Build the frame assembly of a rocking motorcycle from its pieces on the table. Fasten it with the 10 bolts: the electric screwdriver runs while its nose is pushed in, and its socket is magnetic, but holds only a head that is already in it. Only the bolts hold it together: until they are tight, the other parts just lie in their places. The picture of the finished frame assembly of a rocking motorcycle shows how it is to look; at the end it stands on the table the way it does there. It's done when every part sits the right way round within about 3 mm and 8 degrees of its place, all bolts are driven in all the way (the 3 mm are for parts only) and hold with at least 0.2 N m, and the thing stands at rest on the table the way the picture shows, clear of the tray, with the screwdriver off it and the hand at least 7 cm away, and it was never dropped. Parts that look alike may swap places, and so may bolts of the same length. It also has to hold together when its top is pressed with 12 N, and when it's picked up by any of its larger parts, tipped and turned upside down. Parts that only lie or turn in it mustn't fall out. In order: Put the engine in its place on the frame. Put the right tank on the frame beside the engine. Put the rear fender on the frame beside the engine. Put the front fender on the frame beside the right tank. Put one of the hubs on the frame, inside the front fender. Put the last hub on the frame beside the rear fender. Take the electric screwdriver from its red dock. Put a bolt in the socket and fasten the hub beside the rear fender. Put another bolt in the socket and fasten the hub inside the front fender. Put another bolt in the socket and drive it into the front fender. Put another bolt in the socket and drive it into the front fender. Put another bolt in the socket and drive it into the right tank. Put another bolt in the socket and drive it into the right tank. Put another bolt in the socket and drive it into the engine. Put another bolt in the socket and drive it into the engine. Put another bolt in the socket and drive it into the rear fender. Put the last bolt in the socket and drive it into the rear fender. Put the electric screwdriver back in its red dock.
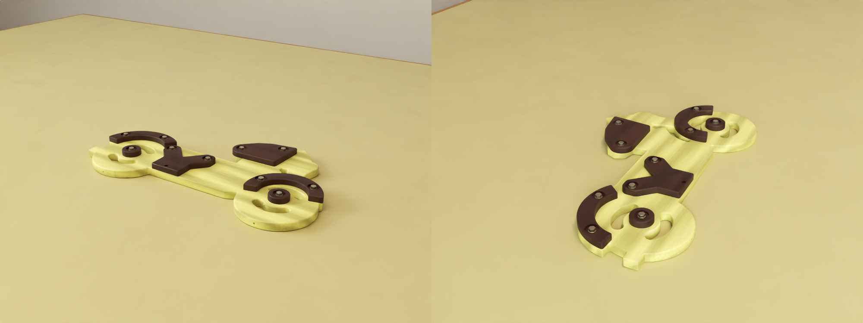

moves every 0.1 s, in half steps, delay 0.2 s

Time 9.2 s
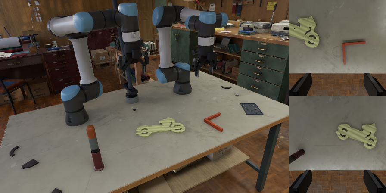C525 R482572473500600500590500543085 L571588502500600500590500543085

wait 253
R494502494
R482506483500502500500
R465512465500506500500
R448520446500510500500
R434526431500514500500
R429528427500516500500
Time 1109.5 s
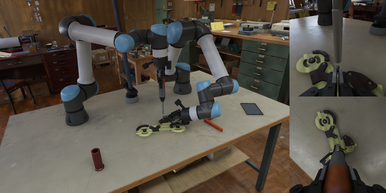C525 R514598497501600499522500598035 L518648496414535538541500591002

R500508500500508500500 L500498500
R501506502500502500500
R501504502500488500500
R500502500500478500500
R500500500500472500500
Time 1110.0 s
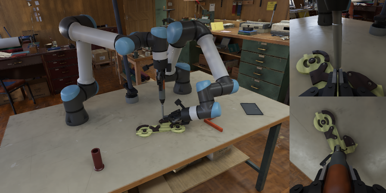C525 R514601497501600499524500597035 L518648496414535538541500591002

R500500500500468500500
R500498500500466500500
R500500500500476500500
R500500500500500500500
R500502500500522500500
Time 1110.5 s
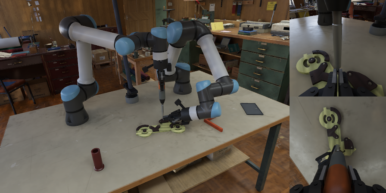C525 R514601497501600500496501600035 L518648496414535538541500591002

R498502501500530500500
R498502501500524500500
R500502500500506500500
R500502500500494500500
R500502500
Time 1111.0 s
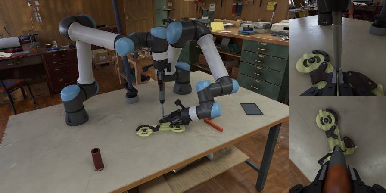C525 R514601497501600499513500599035 L518648496414535538541500591002

L500498500501502502500
hold
hold
hold
hold
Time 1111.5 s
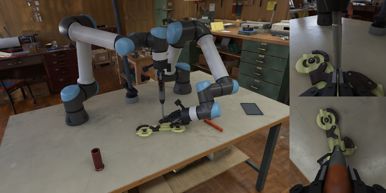C525 R514601497501600499510500599035 L518648496415535539542500591002

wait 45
R500500500500494500500
R500496500500480500500
R500494500500470500500
R500496500500466500500
R500498500500476500500 L502500499
R500500500500506500500
R500500500500534500500
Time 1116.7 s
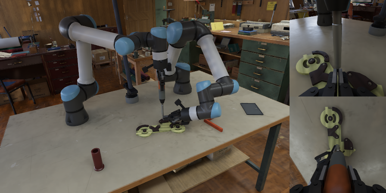C525 R514601497501600500488501599035 L518648496415534539542500591002

R500500500500546500500
R500500500500548500500
R500500500500548500500
R500500500500532500500
R500498500500496500500
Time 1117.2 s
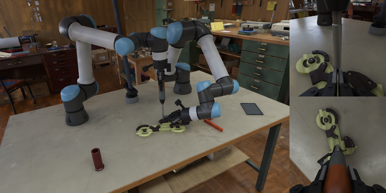C525 R514601497501600499522500598035 L518648496415534539542500591002

R500498500501466502500
R500498500501456502500
R500500500500466500500
R500500500500492500500
R500500500500510500500
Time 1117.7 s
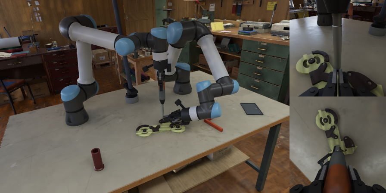C525 R514601497501600499507501600035 L518648496415534539542500591002

hold
hold
hold
hold
hold
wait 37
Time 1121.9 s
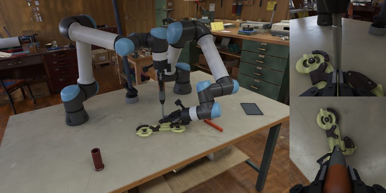C525 R514601497502600499509501600035 L518648496415534539542500591002

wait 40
L500500500500500500514
L500500500500500500504
hold
hold
hold
hold
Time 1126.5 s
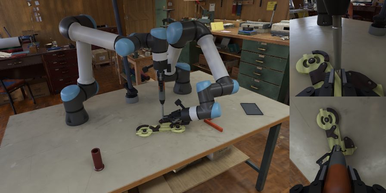C525 R514602497501600499509501600035 L518648496415534539542500591010

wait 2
R496498501 L504500499
R485498505 L516500492
R467502509 L522504490496502493500
R442512509 L516514499488510477500
R425520504 L501524508481518462500
R416528501 L487532513476522455500
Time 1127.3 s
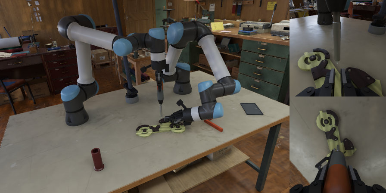C525 R511602498502600499509500600035 L521648495415536539542501591010

R421530497499500503500 L484534514478520459500
R436528498 L490532508484512472500
R455526498 L497528503492506484500
R478518499 L499522503
R494510500 L498514501
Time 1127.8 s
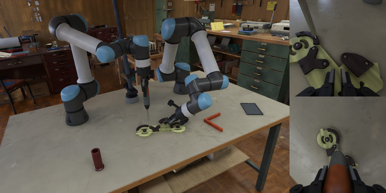C525 R490610499502600499509501600035 L519657497439568541556500583010

R500504500 L501510502
R500500500
hold
L498510501
hold
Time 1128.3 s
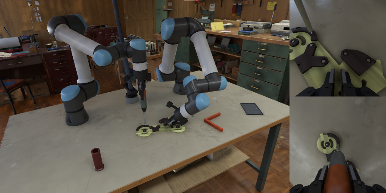C525 R488613499501600499509501600035 L519658497440569541557500582010

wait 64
R500500500
R499504503
R499508503
R501508502
R500506500
hold
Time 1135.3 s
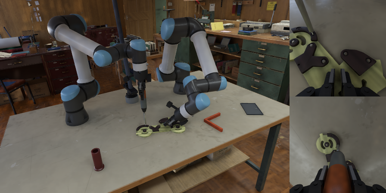C525 R488614499501600499509501600035 L519658497441569541557500582010

hold
hold
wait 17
R500500500
R500502500
R500504500
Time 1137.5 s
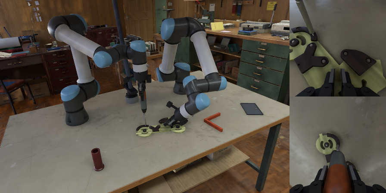C525 R488615499501600499509501600035 L519658497441569541557500582010

R501504497
R502502499
R501500502
hold
R498500501
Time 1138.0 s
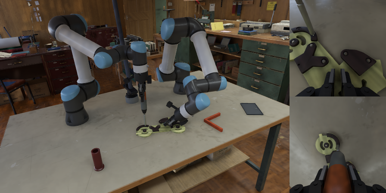C525 R488616499501600499509501600035 L519658497441569541557500582010

hold
R497500499
R499502498
hold
R502504499
